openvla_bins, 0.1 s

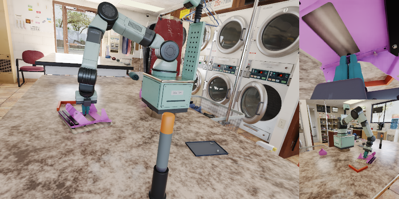R -336 59 856, -29 72 63, -88 5 -47, 6. Camera 371, 10 -95 -28

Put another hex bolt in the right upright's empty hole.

128 128 128 128 128 128 0
